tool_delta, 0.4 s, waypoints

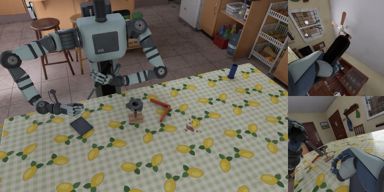R -321 788 776, 76 26 60, 64 -13 -75, 0, tips 16 34 90, 16 45 91, 6 38 52, -9 36 47. L -251 613 848, -81 -58 -6, -27 28 92, 0, tips 12 -47 98, 18 -44 104, 3 -42 103, -10 -42 102. Base. Camera 882, 1 68 74, 100 -1 0

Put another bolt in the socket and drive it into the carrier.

R500500500t501504498i501497498m500500500r500500500 L500500501500500500500t509495499i498509496m500501500r500501500 B500500500
